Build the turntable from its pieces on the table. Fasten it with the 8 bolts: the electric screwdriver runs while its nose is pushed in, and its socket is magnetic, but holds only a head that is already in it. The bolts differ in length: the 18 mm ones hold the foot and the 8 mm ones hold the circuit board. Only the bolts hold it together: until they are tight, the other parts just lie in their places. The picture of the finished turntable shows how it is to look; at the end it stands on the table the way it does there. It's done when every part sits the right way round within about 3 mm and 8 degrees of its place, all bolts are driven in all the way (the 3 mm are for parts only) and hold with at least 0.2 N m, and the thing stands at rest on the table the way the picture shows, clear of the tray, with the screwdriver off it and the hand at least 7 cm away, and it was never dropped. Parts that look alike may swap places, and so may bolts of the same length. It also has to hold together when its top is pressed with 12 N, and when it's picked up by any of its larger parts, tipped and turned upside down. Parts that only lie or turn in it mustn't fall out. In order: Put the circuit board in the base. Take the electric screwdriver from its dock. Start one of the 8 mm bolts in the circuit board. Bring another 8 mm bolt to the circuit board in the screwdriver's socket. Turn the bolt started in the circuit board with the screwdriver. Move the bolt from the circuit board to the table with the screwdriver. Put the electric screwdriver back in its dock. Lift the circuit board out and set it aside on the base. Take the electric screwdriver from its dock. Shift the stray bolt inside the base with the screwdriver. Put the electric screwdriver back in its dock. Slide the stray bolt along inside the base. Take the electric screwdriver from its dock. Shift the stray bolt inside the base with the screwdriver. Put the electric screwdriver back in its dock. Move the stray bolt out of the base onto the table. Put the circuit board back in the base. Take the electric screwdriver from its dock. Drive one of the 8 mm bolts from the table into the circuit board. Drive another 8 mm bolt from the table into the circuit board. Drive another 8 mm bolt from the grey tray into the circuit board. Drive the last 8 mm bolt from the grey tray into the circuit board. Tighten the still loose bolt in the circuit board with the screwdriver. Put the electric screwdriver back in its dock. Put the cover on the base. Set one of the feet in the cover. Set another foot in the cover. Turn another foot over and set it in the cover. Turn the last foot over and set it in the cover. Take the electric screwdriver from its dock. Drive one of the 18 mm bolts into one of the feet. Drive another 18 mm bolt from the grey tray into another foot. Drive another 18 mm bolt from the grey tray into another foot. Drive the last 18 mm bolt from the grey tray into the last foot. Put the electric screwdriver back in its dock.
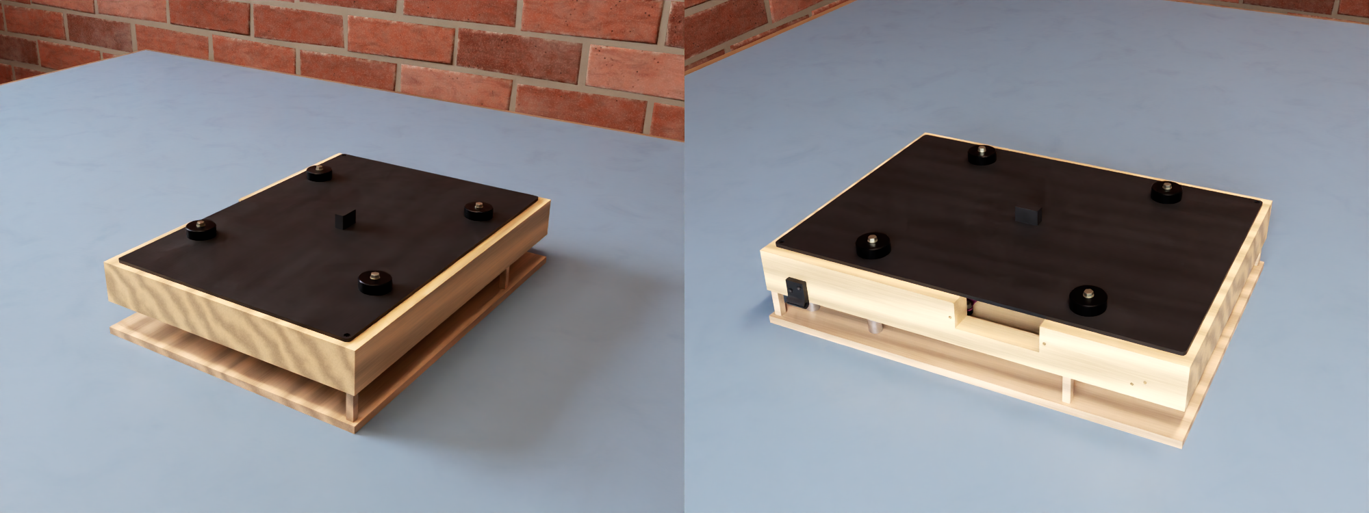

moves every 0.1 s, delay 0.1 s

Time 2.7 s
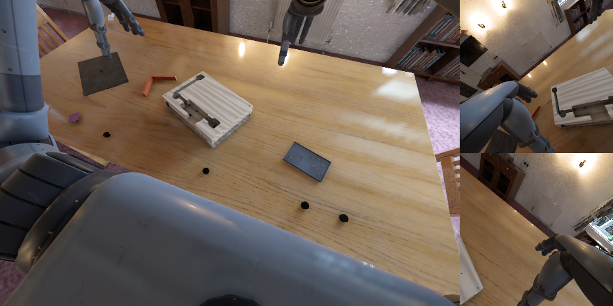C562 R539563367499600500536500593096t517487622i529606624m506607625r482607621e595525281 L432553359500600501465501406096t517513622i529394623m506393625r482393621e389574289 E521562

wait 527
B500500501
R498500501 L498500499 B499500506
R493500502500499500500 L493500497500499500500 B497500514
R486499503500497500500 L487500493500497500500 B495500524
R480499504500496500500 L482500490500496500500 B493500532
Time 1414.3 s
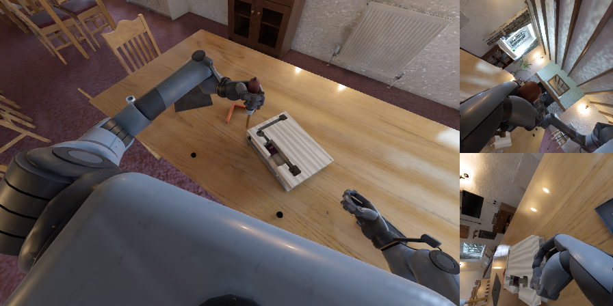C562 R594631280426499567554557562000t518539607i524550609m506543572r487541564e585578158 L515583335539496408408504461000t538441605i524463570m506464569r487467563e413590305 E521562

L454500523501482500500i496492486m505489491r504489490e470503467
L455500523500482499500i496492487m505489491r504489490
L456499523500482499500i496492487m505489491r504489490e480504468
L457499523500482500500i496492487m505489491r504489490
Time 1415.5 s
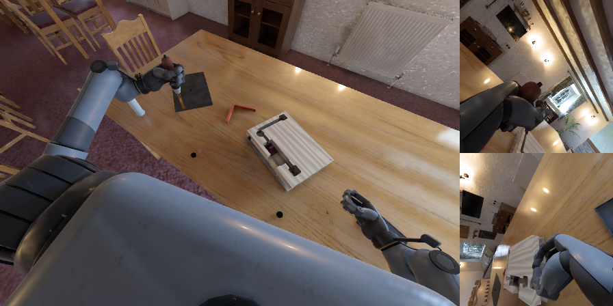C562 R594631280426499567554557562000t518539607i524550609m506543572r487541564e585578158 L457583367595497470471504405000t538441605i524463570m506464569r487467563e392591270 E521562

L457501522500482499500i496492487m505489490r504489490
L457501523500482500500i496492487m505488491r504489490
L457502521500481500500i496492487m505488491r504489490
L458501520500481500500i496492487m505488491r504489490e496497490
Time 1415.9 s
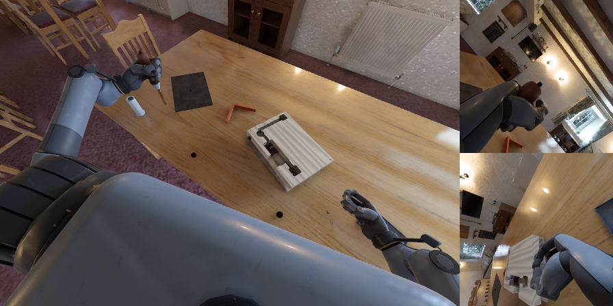C562 R594631280426499567554557562000t518539607i524550609m506543572r487541564e585578158 L437584378600496498498504400000t538441605i524463570m506464569r487467563e392592265 E521562

L458500519500481500500i496492487m505489491r504489490
L457498521500481500500i496492487m505489491r504489490
L457499523500481501500i496492487m505489491r504489490
L459499524500481501500i496492487m505489491r504489490e496494501
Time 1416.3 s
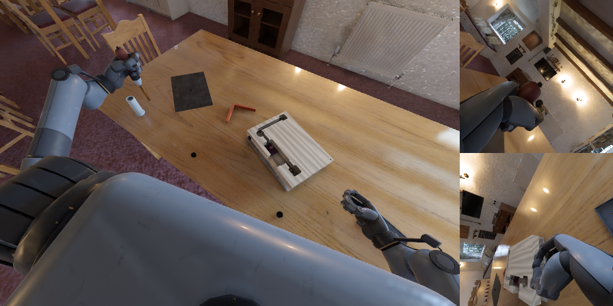C562 R594631280426499567554557562000t518539607i524550609m506543572r487541564e585578158 L418583388596496527527504404000t538441605i524463570m506464569r487467563e391591264 E521562

L459499523500480500500i496492487m505489490r504489490
L460500522500480500500i496492486m505489490r504489490
L462500522500481500500i496492487m505489491r504489490
L468501519499484500500i496492487m505488491r504489491
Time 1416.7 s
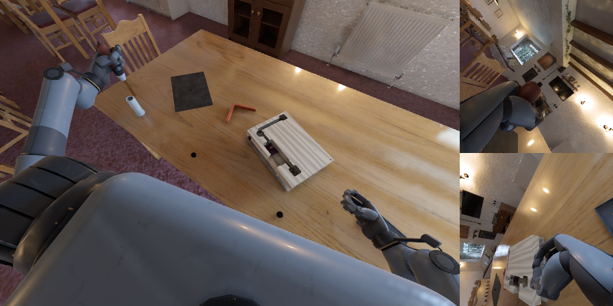C562 R594631280426499567554557562000t518539607i524550609m506543572r487541564e585578158 L399583399585496553553504415000t538441605i524463570m506465569r487467563e390589266 E521562

L474503516499487501500i496492487m505488491r504489491
L484504510500492501500i496492487m505489491r504489490
L493504505500496501500i496492486m505489491r504489490
L498503502i496492486m505489491r504489490
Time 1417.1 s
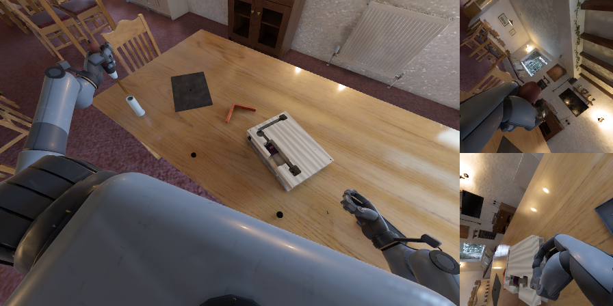C562 R594631280426499567554557562000t518539607i524550609m506543572r487541564e585578158 L391585404577496563564504423000t538441605i524463570m506464569r487467563e391589268 E521562

L501500501499499500500i496492487m505489491r504489490
L501499500i496492487m505489491r504489490
L501499499499500501500i496492487m505489490r504489490
Li496492486m505489490r504489490
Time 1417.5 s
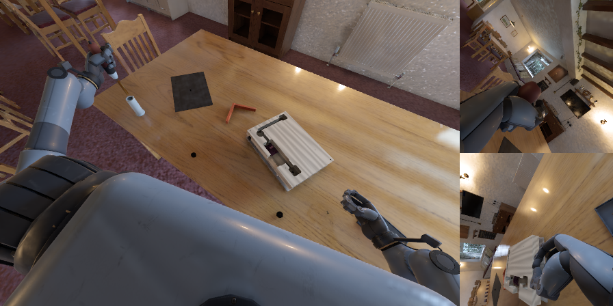C562 R594631280426499567554557562000t518539607i524550609m506543572r487541564e585578158 L391586404577496564564504423000t538441605i524463570m506464569r487467563e390588268 E521562

Li496492486m505489491r504489490
L500499500i496492487m505488491r504489490
Li496492487m505488491r504489490
Li496492487m505489491r504489490
Li496492487m505489491r504489490
Li496492487m505489491r504489490
Li496492487m505489491r504489490
Li496492486m505489491r504489490
Li496492486m505489491r504489490
Li496492487m505489491r504489490
Li496492487m505489491r504489490
Li496492487m505489491r504489490
Li496492487m505489491r504489490
Li496492487m505489491r504489490
Li496492487m505489490r504489490
Li496492487m505489490r504489490
Li496492487m505489491r504489490
Li496492487m505488491r504489490
Li496492487m505488491r504489490
Li496492487m505489491r504489490
Li496492487m505489491r504489490
Li496492486m505489491r504489490
Li496492486m505489491r504489490
L500502499i496492487m505489491r504489490
L500506498i496492487m505489491r504489490
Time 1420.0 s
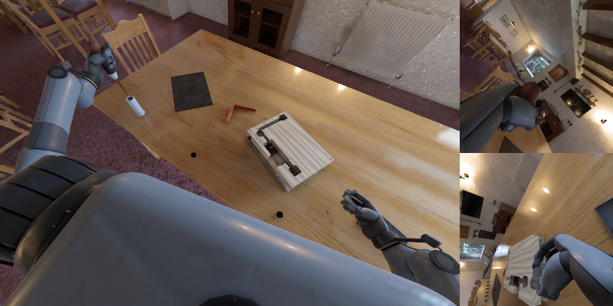C562 R594631280426499567554557562000t518539607i524550609m506543572r487541564e585578158 L391586404577497564564504423000t538441605i524463570m506464569r487467563e390588268 E521562

L499512499i496492487m505489491r504489490e505506501
L498518499i496492487m505489491r504489490
L499524500i496492487m505489491r504489491
L500526500i496492487m505489491r504489491
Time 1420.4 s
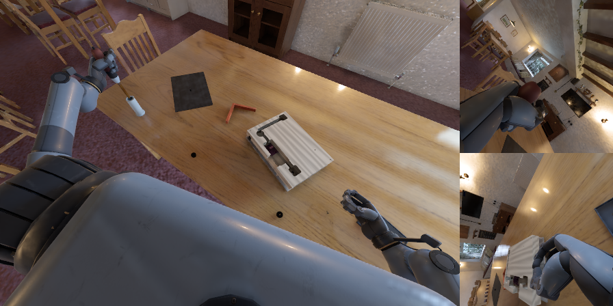C562 R594631280426499567554557562000t518539607i524550609m506543572r487541564e585578158 L390591404577497564564504423000t538441605i524463570m506464569r487467563e393592269 E521562

L500527501i496492487m505489491r504489490e513513507
L500526501i496492486m505489490r504489490
L501524500i496492487m505489490r504489490
L501522499i496492487m505489491r504489490
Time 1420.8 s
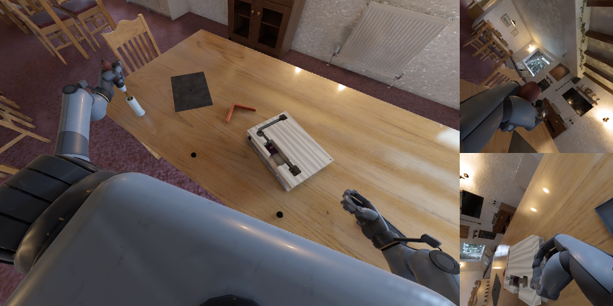C562 R594631280426499567554557562000t518539607i524550609m506543572r487541564e585578158 L390605404577497564564504423000t538441605i524463570m506464569r487467563e401600273 E521562

L500517499i496492487m505488491r504489490
L500513499i496492487m505488491r504489490
L500511499i496492487m505489491r504489490
L500507500i496492487m505489491r504489490e501500503
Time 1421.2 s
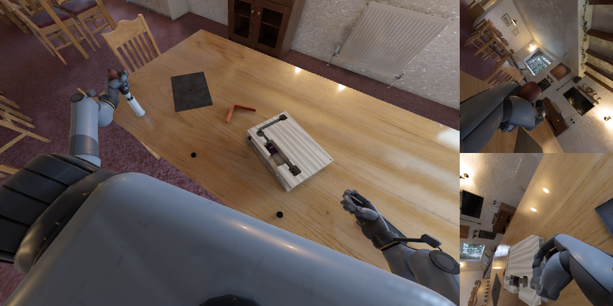C562 R594631280426499567554557562000t518539607i524550609m506543572r487541564e585578158 L390612404577497564564504423000t538441605i524463570m506464569r487467563e405602275 E521562

L500505500i496492487m505489491r504489490
L501502499i496492487m505489491r504489490
L500501499i496492487m505489491r504489491
L500500500i496492487m505489491r504489491
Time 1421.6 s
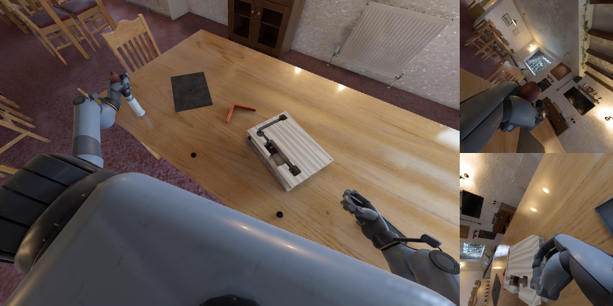C562 R594631280426499567554557562000t518539607i524550609m506543572r487541564e585578158 L390615404577497564564504423000t538441605i524463570m506464569r487467563e405602275 E521562

Li496492487m505489491r504489491
Li496492487m505489491r504489491
Li500497496m500499498r500499499
Lt498503504i500501506m500498502r500498500
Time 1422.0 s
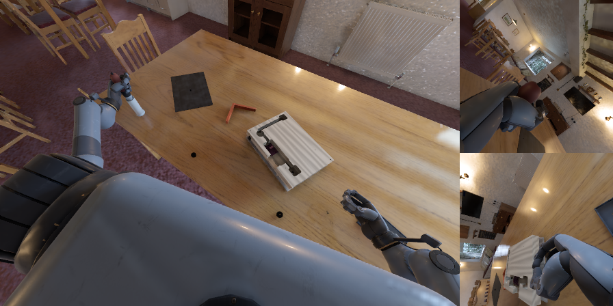C562 R594631280426499567554557562000t518539607i524550609m506543572r487541564e585578158 L390615404577497564564503423000t538441605i524463570m506465570r488467564e405602275 E521562

Lt499522516i500494533m500495521r500501509
Lt489547520i502467552m500467547r499484541
Lt484556513i505432544m500437549r496447555
Lt486547503i505441522r495433544
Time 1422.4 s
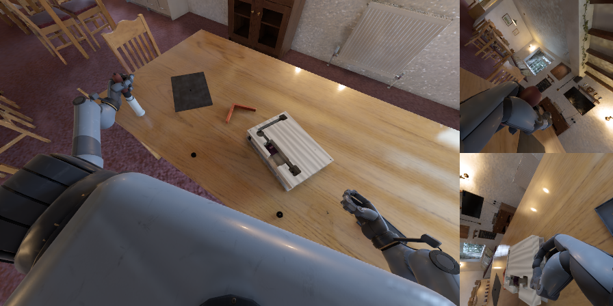C562 R594631280426499567554557562000t518539607i524550609m506543572r487541564e585578158 L390614404577497564564504423032t530483626i525432624m506437617r487454606e405602275 E521562

L500501500500500500500t487530496i503463500m500463509r496447516
L500501500m500482499r498477500
Lt495506498i500495498m500490499r499486497
hold
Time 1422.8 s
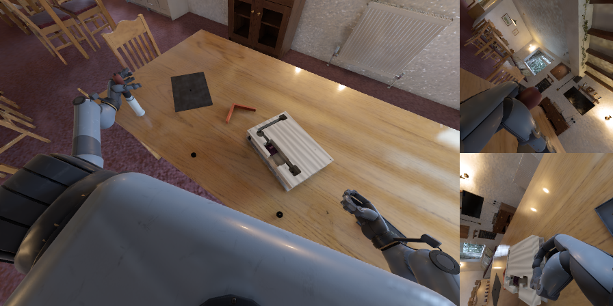C562 R594631280426499567554557562000t518539607i524550609m506543572r487541564e585578158 L390615404577497564564504423096t517512622i529398625m506395625r483400622e405602275 E521562

L499500498
L495501495m500499500
L488502489
L481502482
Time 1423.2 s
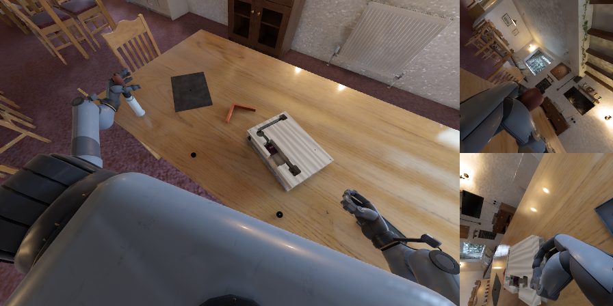C562 R594631280426499567554557562000t518539607i524550609m506543572r487541564e585578158 L388615402577497564564504423096t517513622i529397625m506393625r482393621e404602275 E521562

L475500478
L472498477e491494489
L472499478
L473501480
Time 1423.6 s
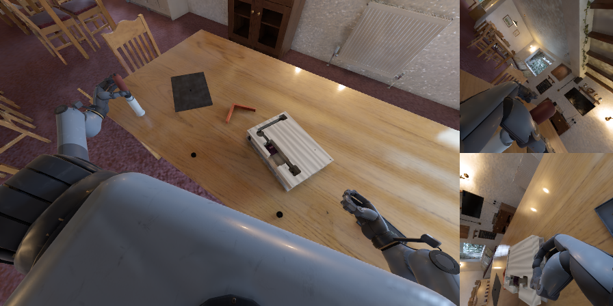C562 R594631280426499567554557562000t518539607i524550609m506543572r487541564e585578159 L376615392577497564564504423096t517513622i529397625m506393625r482393621e401600269 E521562

L478502484
L484502488
L490501492
hold
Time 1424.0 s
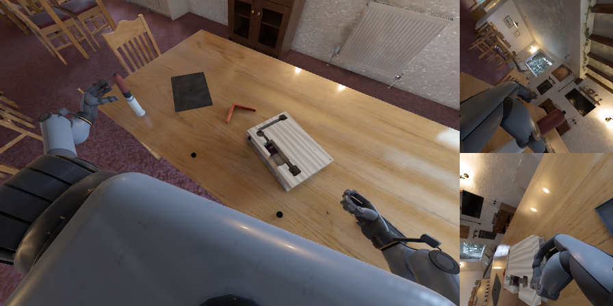C562 R594631280426499567554557562000t518539607i524550609m506543572r487541564e585578158 L369616386577497564564504423096t517513622i529397625m506393625r482393621e400599268 E521562

hold
L500500500
hold
hold
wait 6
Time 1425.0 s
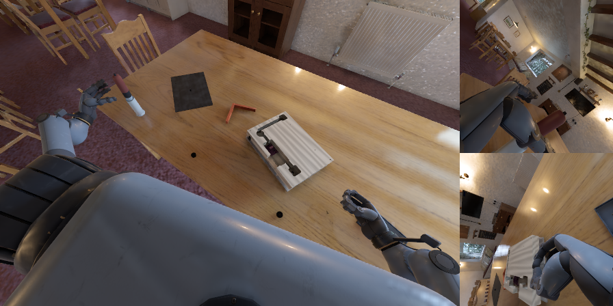C562 R594631280426499567554557562000t518539607i524550609m506543572r487541564e585578158 L368616386577497564564504423096t517513622i529397625m506393625r482393621e399599268 E521562

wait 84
Lm500503500
Li500497499m500519498r501513502
Lm500547484r504542494
Lm500556461r505562468
Lm500540455r504550451
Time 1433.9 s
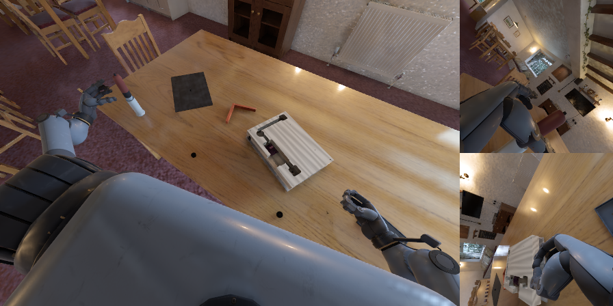C562 R594631280426499567554557562000t518539607i524550609m506543572r487541564e585578158 L368616386577497564564504423079t517513622i529396624m506440608r486437613e399599268 E521562

Lm500516468r501524457
Lr500505478
Lm500501496r500500491
Lr500499495
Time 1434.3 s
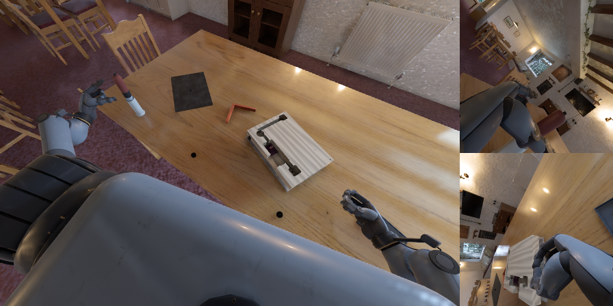C562 R594631280426499567554557562000t518539607i524550609m506543572r487541564e585578158 L368616386577497564564504423071t517513622i529396624m506456576r487460570e399599268 E521562

Lm500500499
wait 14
Lt500498501i500502501
L500497500500501500500t500493502i499508501
L500493500499503501500t500489502i499512501
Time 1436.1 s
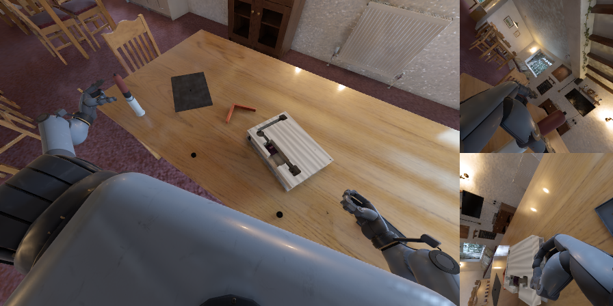C562 R594631280426499567554557562000t518539607i524550609m506543572r487541564e585578158 L368615386577497564564504423067t517511623i529399625m506456575r487460567e399599268 E521562

L501486500498505503500t500490501i499512500
L501477499498508504500t500488500i499510500
L501469499497511505500t500490500i499510500e481478502
L502462501496513507500t500490500i499511500
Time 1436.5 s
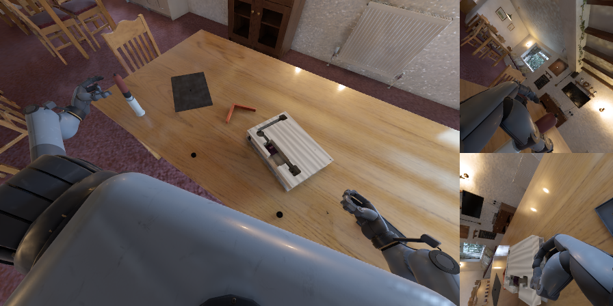C562 R594631280426499567554557562000t518539607i524550609m506543572r487541564e585578158 L369606385584504554554504416045t517496624i527414625m506456575r487460567e393593268 E521562

L503455502496516508500t500489500i499510500
L503452501496517508500t500490500i499511500
L506457500497517509500t500491500i499512500
L511464499497518510500t500493500i499513500
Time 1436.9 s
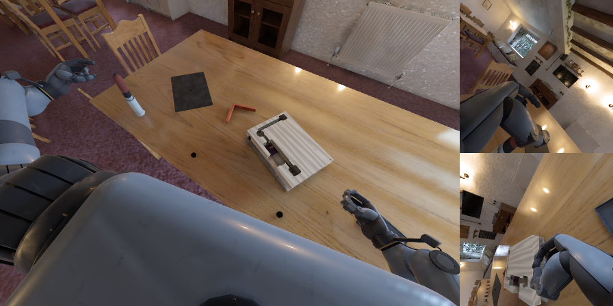C562 R594631280426499567554557562000t518539607i524550609m506543572r487541564e585578158 L371587385593518531531505405026t517484624i526428625m506456575r487460567e386579275 E521562

L517477497498518510500t500492500i499513500
L524487495499518510500t499490500i499507500e497483513
L532499492499517509500t500489499i500505499
L539506490499518510500t500491499i500503499
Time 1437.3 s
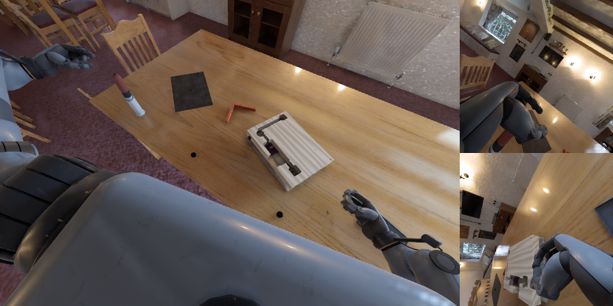C562 R594630280426499567554557562000t518539607i524550609m506543572r487541564e585578158 L382580382595532505504504400009t517474624i525440625m506456575r487460567e385571281 E521562

L543510489500518510500t500495498i499509497m500500499r500500499
L545512489501517509500t501487496i498517493m500500497r500500497e501502497
L546514489502517509500t502479492i498524488
L545514489503518510500m500500497r500500497
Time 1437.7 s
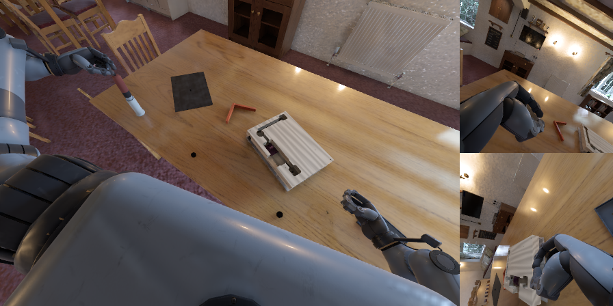C562 R594631280426499567554557562000t518539607i524550609m506543572r487541564e585578158 L401587376587546481476504403000t517463621i524453620m506456573r487460564e385573280 E521562

L545513490503518510500t502486495i499511494m500500497r500500497
L546512490504517509500t503489496i499508496m500500497r500500497
L545513490504517508500t503491497i500506497m500500497r500500497e502502505
L545514489505518508500t501505503i501488505m500500503r500500502
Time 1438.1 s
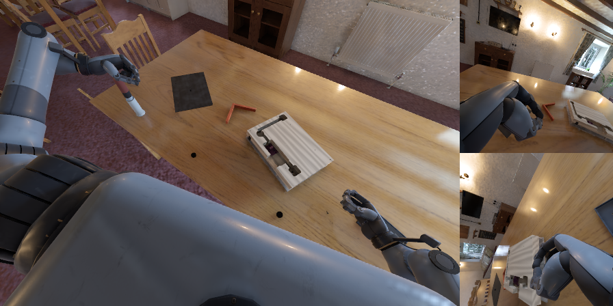C562 R594631280426499567554557562000t518539607i524550609m506543572r487541564e585578158 L422593371571559462450504413000t516462621i524453621m506456569r487460561e386575282 E521562

L545514490506517508500t501504503m500500506r500500506
L547514491506517508500
L548515490506517508500
L547515488507517507500i500499500e507503512
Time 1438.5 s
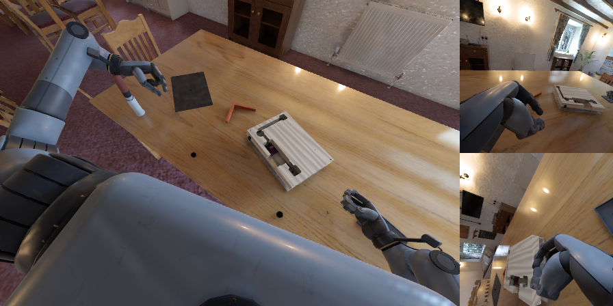C562 R594631280426499567554557562000t518539607i524550609m506543572r487541564e585578158 L442600366551571451428503430001t517466624i524442625m506456575r487460567e389576286 E521562

L547514487508517506500
L547514487508517506500
L547514487508517505500
L547514487509517504500
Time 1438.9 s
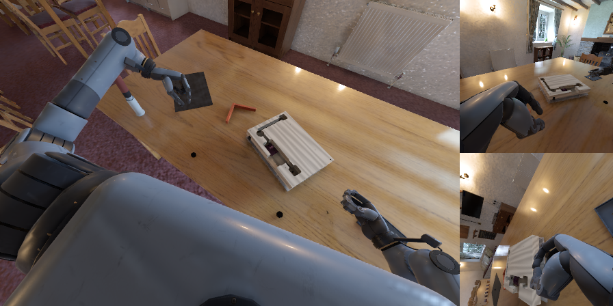C562 R594631280426499567554557562000t518539607i524550609m506543572r487541564e585578158 L462607360530581449412503452001t517466624i525442625m506456575r487459567e394579293 E521562

L548514486509517504500
L548513485509517504500
L547513484510517503500
L545513485510517502500
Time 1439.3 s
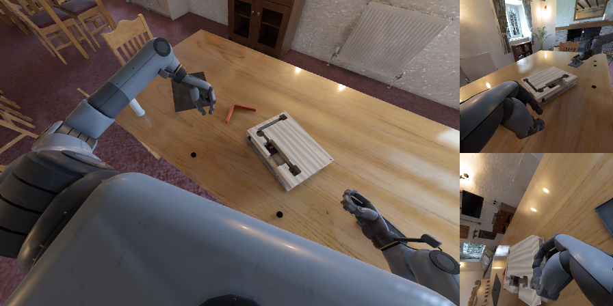C562 R594631280426499567554557562000t518539607i524550609m506543572r487541564e585578158 L483614353512589455402502478001t517466624i525442625m506456575r487459567e402583301 E521562

L544513486510517501500
L544513487510517500500
L546515486510517500500
L546516485510517499500
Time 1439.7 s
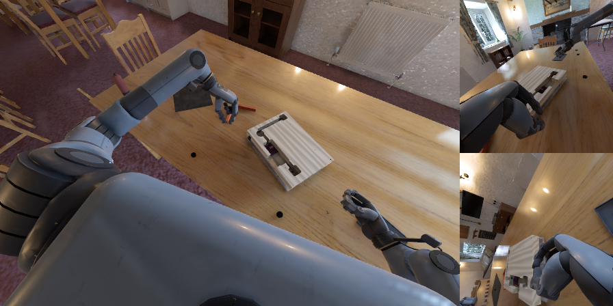C562 R594631280426499567554557562000t518539607i524550609m506543572r487541564e585578158 L503620347500595467400502505001t517466624i525442625m506456575r487459567e414587308 E521562

L545515485510517498500
L544513486510517498500
L542512487510517498500
L541512488510517497500
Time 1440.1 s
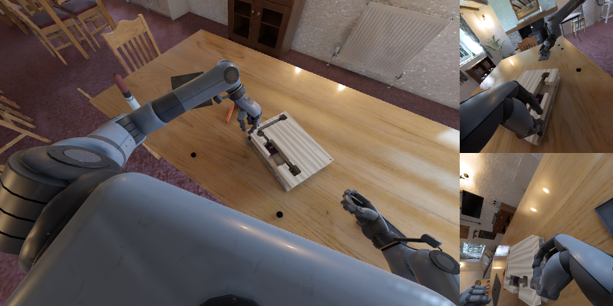C562 R594631280426499567554557562000t518539607i524550609m506543572r487541564e585578158 L522627342496598482405501532001t517466624i525442625m506456575r487459567e429591314 E521562

L540513488509516496500
L539512488508515496500
L533510490507513496500
L528508492506510497500
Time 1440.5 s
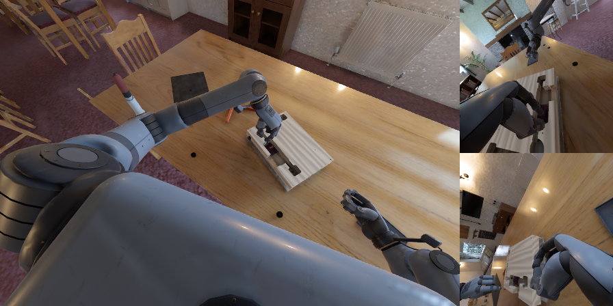C562 R594631280426499567554557562000t518539607i524550609m506543572r487541564e585578158 L539632337498600495416501554001t517466624i525442625m506456575r487459567e442592317 E521562

L520506494504507497500
L513503495502504498500
L506501498501502499500
hold
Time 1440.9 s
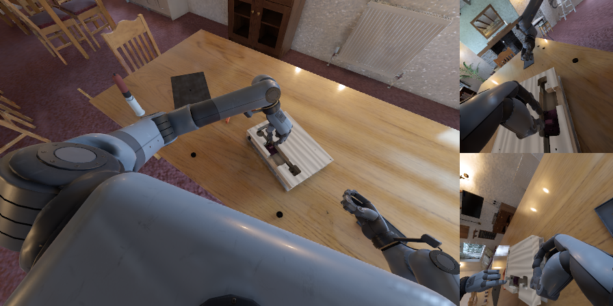C562 R594631280426499567554557562000t518539607i524550609m506543572r487541564e585578158 L545634335500600499420501560001t517466624i525442625m506456575r487459567e448592317 E521562

L500500500
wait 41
L500501500
L500505500
L500509500
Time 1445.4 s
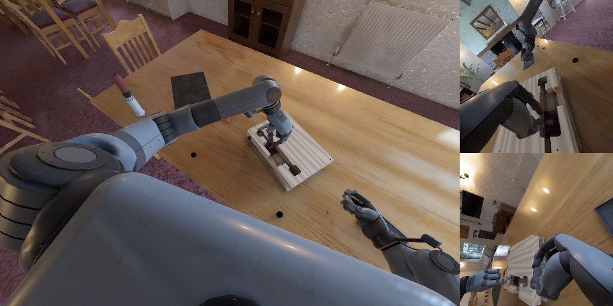C562 R594631280426499567554557562000t518539607i524550609m506543572r487541564e585578158 L545635335501600499420501560001t517466624i525442625m506456575r487459567e448592317 E521562

L500514499
L500517498
L500516498
L500514499
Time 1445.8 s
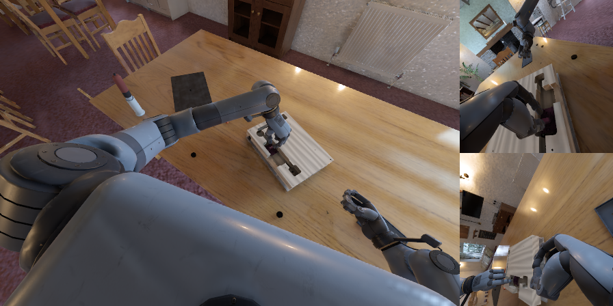C562 R594631280426499567554557562000t518539607i524550609m506543572r487541564e585578158 L545640335501600499420501560001t517466624i525442625m506456575r487459567e448594316 E521562

L500511499
L501507499
L501503500
L501501501
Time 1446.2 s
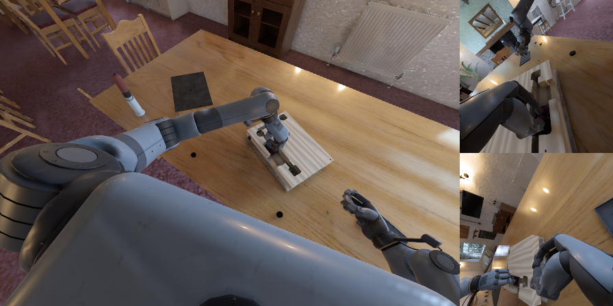C562 R594631280426499567554557562000t518539607i524550609m506543572r487541564e585578158 L546645334501600499420501560001t517466624i525442625m506456575r487459567e449595315 E521562

hold
L500501500
hold
hold
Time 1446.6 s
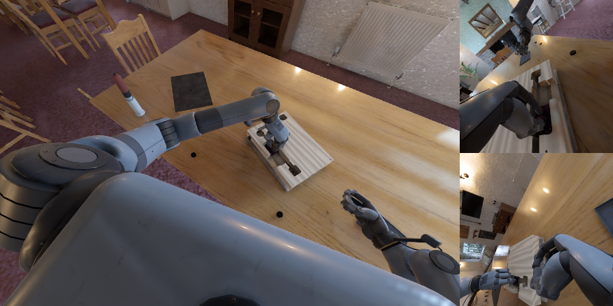C562 R594631280426499567554557562000t518539607i524550609m506543572r487541564e585578158 L546645335501600500420501560000t517466624i525442625m506456575r487459567e449595315 E521562

hold
Li499506500
hold
Li499507500
Lt501497499i500503498m500500499
Lt501496499i500503498m500500498r500500498
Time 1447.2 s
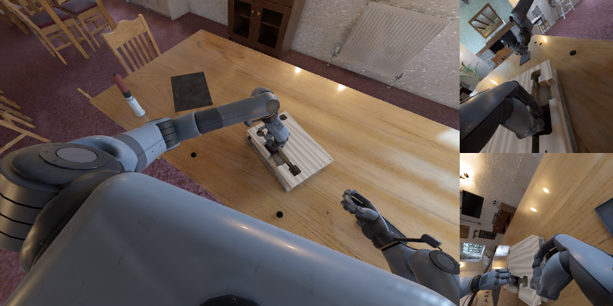C562 R594631280426499567554557562000t518539607i524550609m506543572r487541564e585578158 L546645335501600499420501560000t517466624i524446626m506456575r487459567e449595315 E521562

Lm500500497r500500497
Lm500500497
Lt500497499m500500497r500500497
hold
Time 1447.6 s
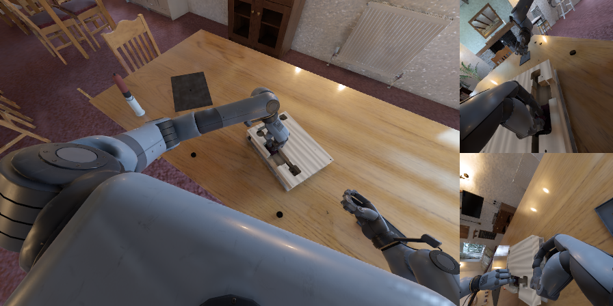C562 R594631280426499567554557562000t518539607i524550609m506543572r487541564e585578158 L546645335501600499420501560000t517465623i524445625m506456571r487459564e449595315 E521562

hold
hold
hold
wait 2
L500497500
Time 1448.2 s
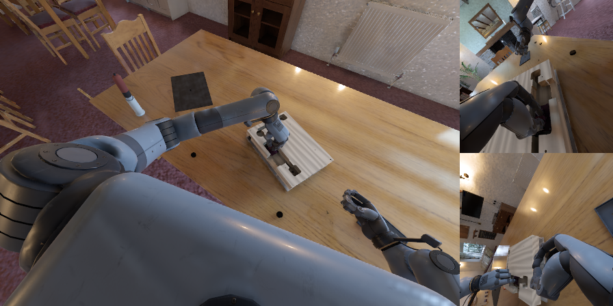C562 R594631280426499567554557562000t518539607i524550609m506543572r487541564e585578158 L546645335501600499420501560000t516465623i524445625m506456570r487459562e449595315 E521562

L500494500
L500490500
L500487500
L500485500
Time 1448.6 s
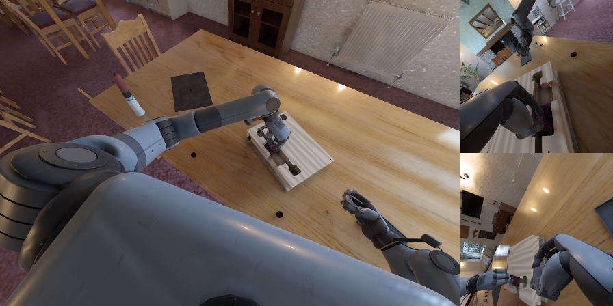C562 R594631280426499567554557562000t518539607i524550609m506543572r487541564e585578158 L546642334501600499420501560000t516465623i524445625m506456570r487459562e449595315 E521562

L499485500
L500488500t501497500
L501491500
L501494500
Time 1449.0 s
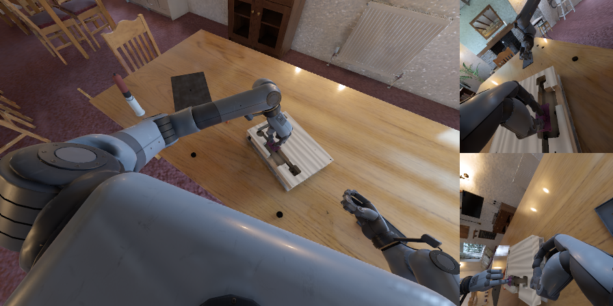C562 R594631280426499567554557562000t518539607i524550609m506543572r487541564e585578158 L546636335501600499420501560000t516465624i524445625m506456570r487459562e448593317 E521562

L500498500
hold
hold
Lt501497499
hold
